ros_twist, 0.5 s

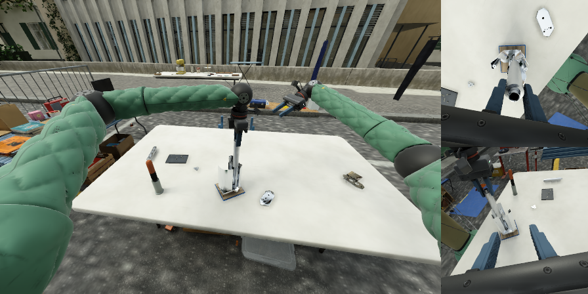R 932 -185 396, -36 78 -50, 91 42 0, 51. L 730 16 323, 0 0 -100, -96 -29 0, 29. Base. Camera 154 11 684, 82 12 -56, 14 -99 0

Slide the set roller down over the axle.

right_twist: {linear: {x: 0.000, y: 0.000, z: 0.000}, angular: {x: 0.00, y: 0.00, z: 0.00}}
right_gripper: {position: 0.051}
left_twist: {linear: {x: -0.001, y: -0.002, z: -0.137}, angular: {x: 0.01, y: 0.01, z: 0.00}}
left_gripper: {position: 0.000}
cmd_vel: {linear: {x: 0.000, y: 0.000}, angular: {z: 0.000}}
